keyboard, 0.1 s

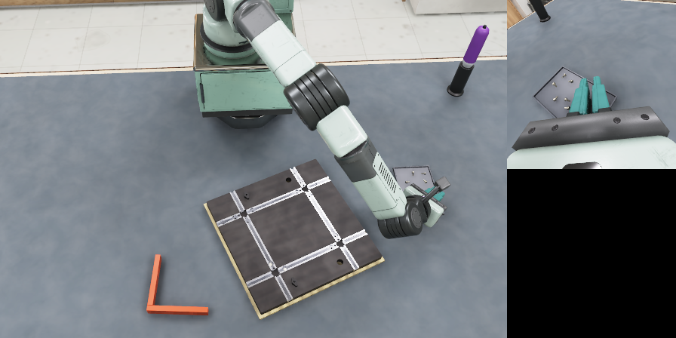R 448 1038 667, 61 50 61, 70 0 -71, 10. Camera 1071, 0 81 58, 100 0 0

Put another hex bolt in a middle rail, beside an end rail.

> f3
